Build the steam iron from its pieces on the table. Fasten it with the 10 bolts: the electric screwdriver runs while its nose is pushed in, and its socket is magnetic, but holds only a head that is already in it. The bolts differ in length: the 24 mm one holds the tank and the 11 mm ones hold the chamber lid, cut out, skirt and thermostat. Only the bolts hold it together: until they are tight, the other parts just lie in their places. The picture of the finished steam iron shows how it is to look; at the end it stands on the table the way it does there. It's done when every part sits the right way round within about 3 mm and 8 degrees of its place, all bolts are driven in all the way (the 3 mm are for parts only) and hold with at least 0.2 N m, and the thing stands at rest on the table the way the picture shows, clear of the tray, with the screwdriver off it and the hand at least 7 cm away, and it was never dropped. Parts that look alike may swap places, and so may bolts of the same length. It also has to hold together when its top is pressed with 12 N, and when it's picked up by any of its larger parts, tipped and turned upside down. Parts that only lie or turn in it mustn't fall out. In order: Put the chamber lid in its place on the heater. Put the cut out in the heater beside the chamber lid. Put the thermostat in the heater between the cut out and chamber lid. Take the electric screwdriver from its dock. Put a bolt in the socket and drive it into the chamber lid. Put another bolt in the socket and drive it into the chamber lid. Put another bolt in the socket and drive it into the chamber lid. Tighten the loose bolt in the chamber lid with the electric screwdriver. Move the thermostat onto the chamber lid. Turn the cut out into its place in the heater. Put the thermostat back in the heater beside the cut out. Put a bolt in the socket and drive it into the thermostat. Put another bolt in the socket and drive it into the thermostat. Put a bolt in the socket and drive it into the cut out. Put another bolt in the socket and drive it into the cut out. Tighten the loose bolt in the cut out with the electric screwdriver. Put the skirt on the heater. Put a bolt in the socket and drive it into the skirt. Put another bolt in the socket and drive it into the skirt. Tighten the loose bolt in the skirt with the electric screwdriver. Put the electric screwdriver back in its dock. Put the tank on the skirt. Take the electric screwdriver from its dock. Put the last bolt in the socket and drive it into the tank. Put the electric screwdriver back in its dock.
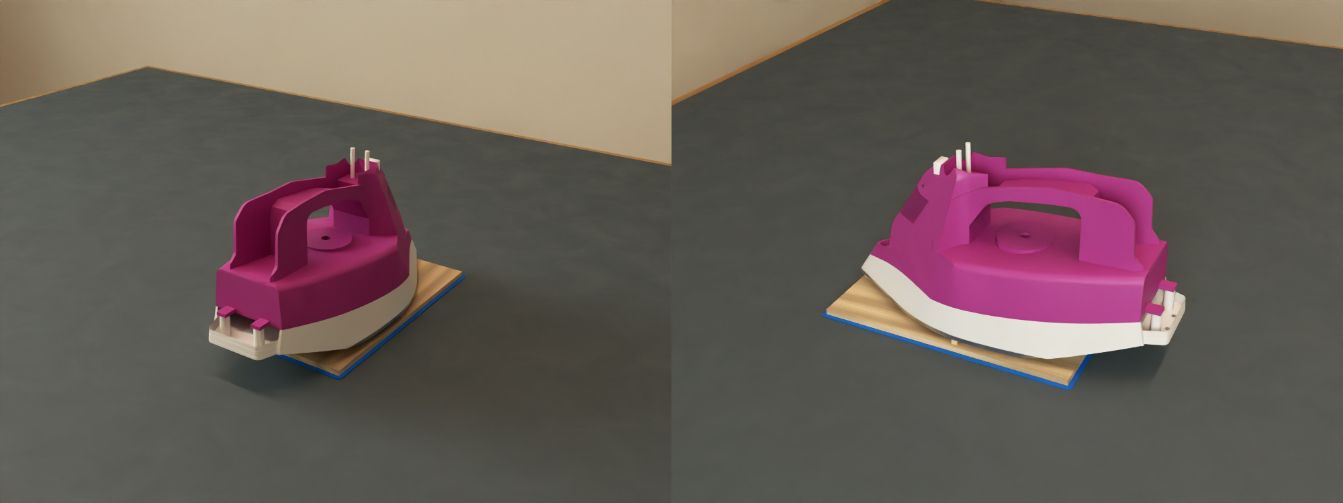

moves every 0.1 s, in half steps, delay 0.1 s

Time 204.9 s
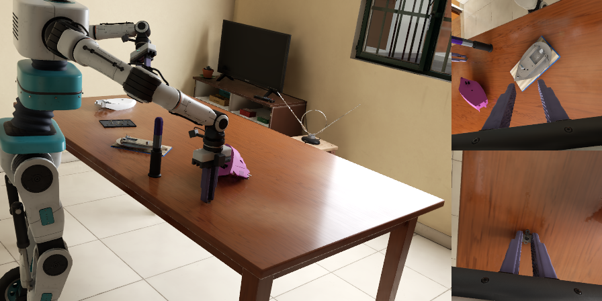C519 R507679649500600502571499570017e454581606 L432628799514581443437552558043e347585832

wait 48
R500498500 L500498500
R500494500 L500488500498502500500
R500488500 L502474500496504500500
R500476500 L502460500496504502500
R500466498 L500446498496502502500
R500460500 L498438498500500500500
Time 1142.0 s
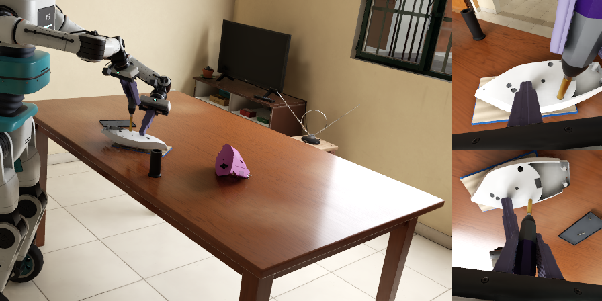C519 R426640782528589536422499562029e401573683 L436670770479563425403496524000e383598839

R500494500
R500492502
R500494502
L496518504
hold
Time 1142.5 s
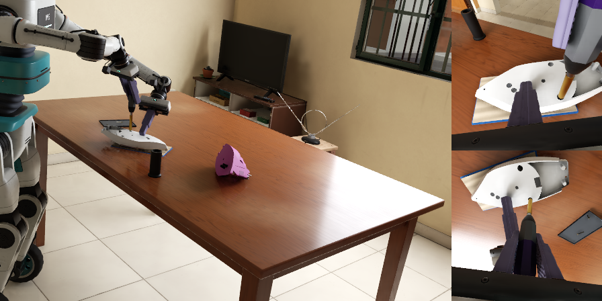C519 R426638782528589536422499562029e401572684 L436670770479563425403496524000e383598839

hold
hold
hold
hold
hold
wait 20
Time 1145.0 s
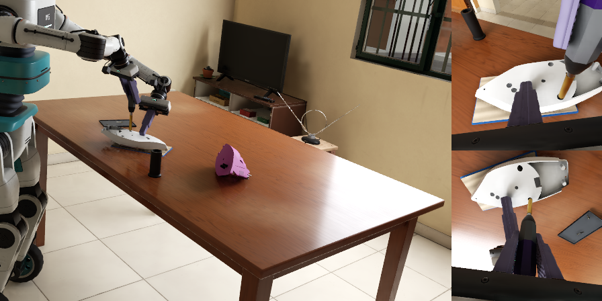C519 R425638782528589536422499562029e401572684 L436670770479563425403496524000e383598839

hold
hold
hold
hold
hold
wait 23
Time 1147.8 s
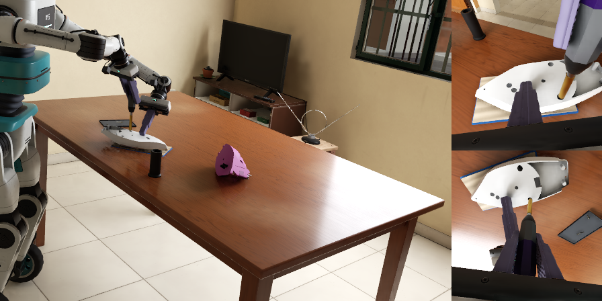C519 R425638782528589536422499562029e401572684 L436670770479563425403496524000e383598839

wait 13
R502500500
R502502500
hold
R502502500
R502504498
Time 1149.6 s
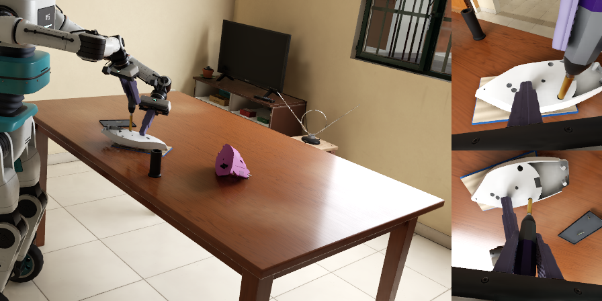C519 R426639782528589536422499562029e401572684 L436670770479563425403496524000e383598839

R500504498
R500504498
R500504500
R500504500
hold
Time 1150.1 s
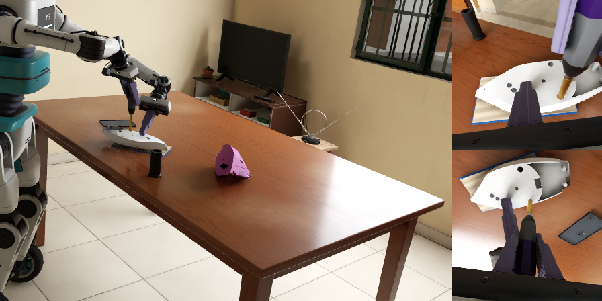C519 R426640782528589536422499562029e401573683 L436670770479563425403496524000e383598839

hold
R502500500
hold
hold
R502500500
hold
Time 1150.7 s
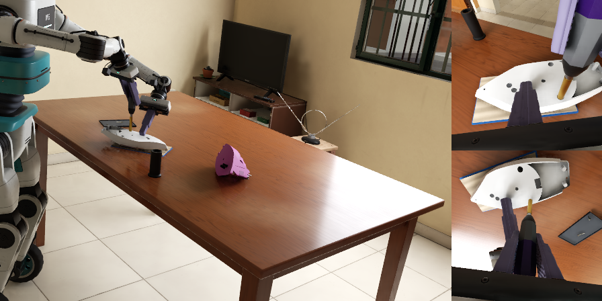C519 R426640782528589536422499562029e401573683 L436670770479563425403496524000e383598839

hold
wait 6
R502502500
R502506498
R502512498
R500516498
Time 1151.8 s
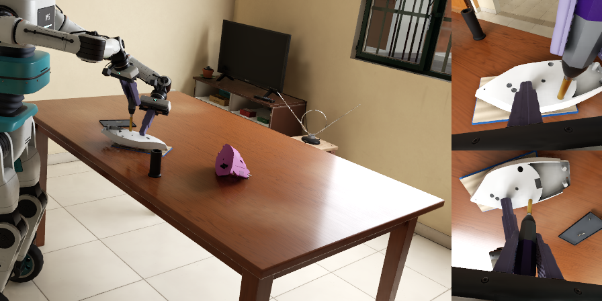C519 R426640782528589536422499562029e401573683 L436670770479563425403496524000e383598839

R500520498
R500522498
R500516496
R500512496
R500512496
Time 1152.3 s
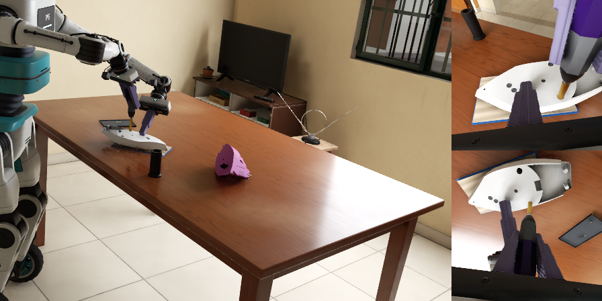C519 R426643781528589537422499562029e401575683 L436670770479563425403496524000e383598839

R500512496
hold
hold
hold
hold
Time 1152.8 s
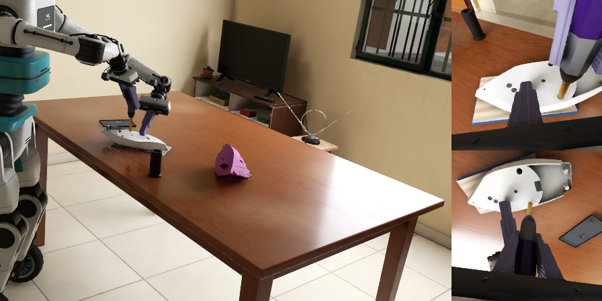C519 R425644781528589537422499562029e401575683 L436670770479563426403496524000e383598839

hold
R500512496
hold
hold
R502510496
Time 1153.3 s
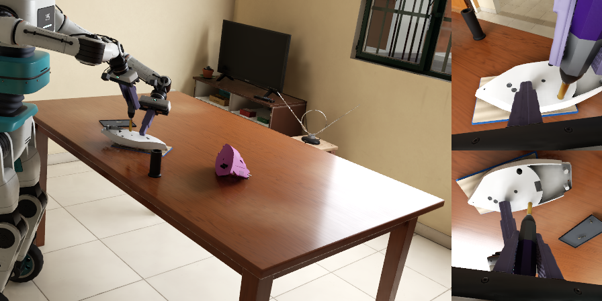C519 R425644781528589537422499562029e401575683 L436670770479563426403496524000e383598839

R502508498
R502504498
R502498500
R504498500
hold
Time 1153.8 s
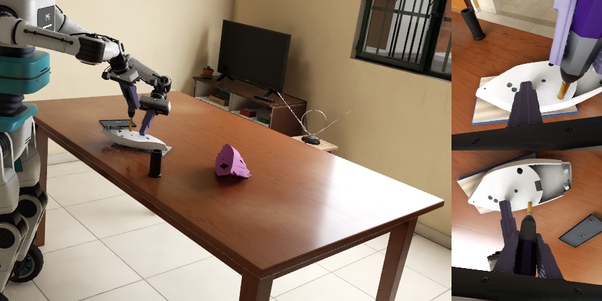C519 R426643781528589536422499562029e401575683 L436670770479563426403496524000e383598839

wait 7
L494520503
R502500500 L494524505
R502494502 L493528507
R504488502 L493530509
R504478504 L493532509
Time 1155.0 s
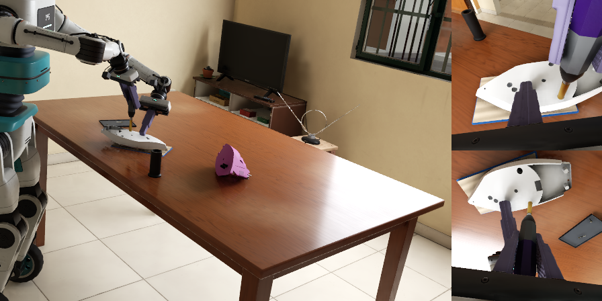C519 R426643782527589536422499562029e401575683 L436670770479562425403496524000e383599839

R504468504
R504470502
R502476500
R500480498
R500482498
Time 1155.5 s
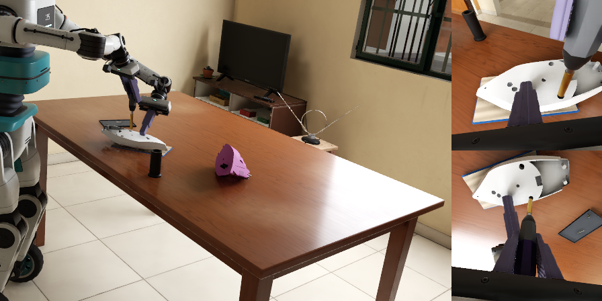C519 R426636782528589536422499562029e402571684 L436670770479562425403496524000e383599839

L492522503
R504496500 L492510499
L494498497
L497488494
R498500500 L501484494
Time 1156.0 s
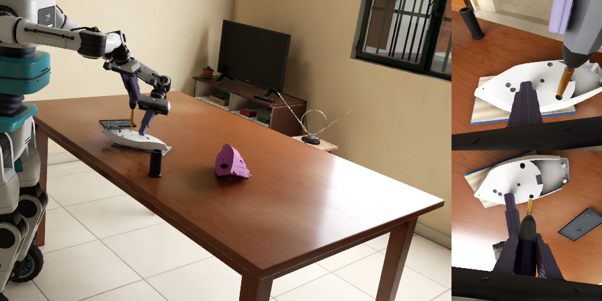C519 R426635782527589536422499562029e402570683 L436670770478564426403495524000e383598840

hold
hold
hold
hold
hold
hold
hold
hold
hold
R500498500
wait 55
R498492496 L500494502
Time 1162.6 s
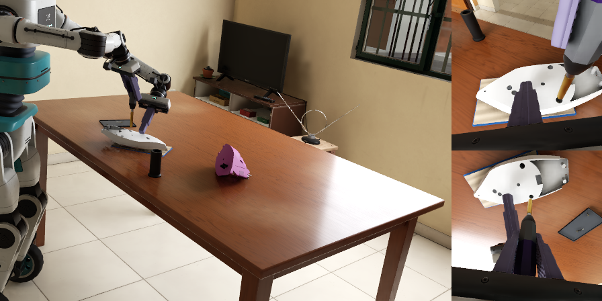C519 R426635782527589536422499562029e402570683 L436668769478564427403495524000e383597841

R499484492500502500500 L501484506
R502476478500506500500 L503472512502498500500
R503470460498510502500 L503464516502496504500
R508466436498516502500 L498468520507490511500
R509466420498520502500 L494476520512482519500
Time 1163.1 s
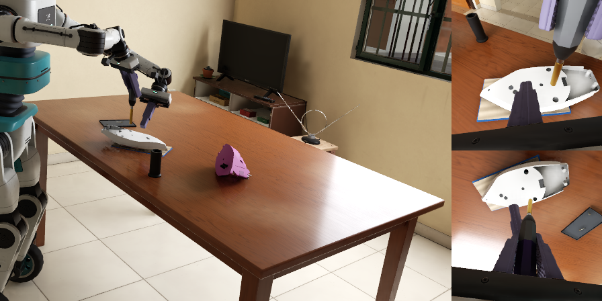C519 R427629775529590534425499567029e402567679 L436662772479565427403492521000e382594844

R512466409498522502500 L486488519520472528500
R512462407498524502500 L479498516525462536500e491466529
R510464409498524502500 L475506516529454539500
R510466412498524502500 L472506518531450539500
R510468412498524502500 L472506520531448539500
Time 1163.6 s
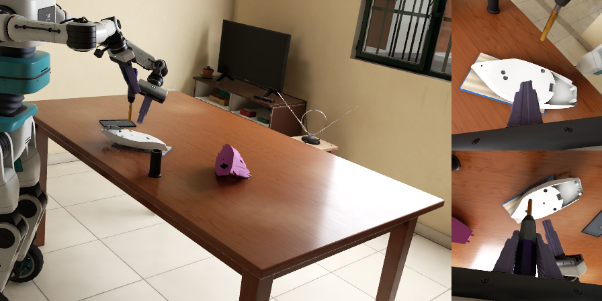C519 R429620751534590526441499581029e399561661 L431661777481575436408463484000e380586852

R510466412498522502500 L474506520529448537500
R512466413500522500500 L474508520527450534500
R512466411500524500500 L476506518525450530514
R510468411498524500500 L476506518526448528507
R507466414498522500500 L474508518526444526500
